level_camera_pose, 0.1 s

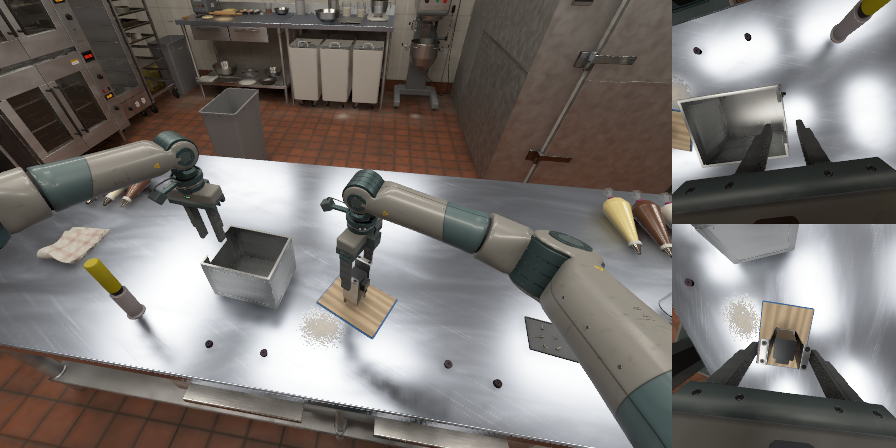R 57 609 459, 0 100 0, 58 0 82, 96. L -342 574 557, 0 100 0, -97 0 26, 44. Camera 751, 0 69 72, 100 0 0
R514652365500600500558500582096 L415644389500600500403500526044

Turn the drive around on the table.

R514653365500600500558500582096
